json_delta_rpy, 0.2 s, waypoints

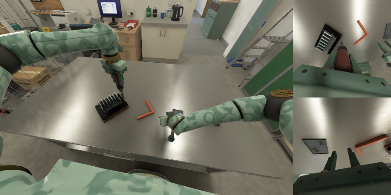R 449 -55 73, 55 16 -82, -29 96 0, 34. L 504 229 285, 0 0 -100, -34 -94 0, 37. Base. Head 10 50. Camera 137 14 626, 63 11 -77, 17 -98 0

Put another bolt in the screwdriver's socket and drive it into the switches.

{"right": {"position": {"x": 20.2, "y": -57.4, "z": -15.0}, "rotation": {"roll": -8.4, "pitch": 25.1, "yaw": -8.5}}, "left": {"position": {"x": 22.3, "y": 46.6, "z": -4.0}, "rotation": {"roll": 0.2, "pitch": -0.3, "yaw": 0.0}, "grip": 0.25}, "base": {"forward": 0.0, "left": 0.6, "turn_left": 0.1}, "head": {"pan": -0.6, "tilt": 0.0}}
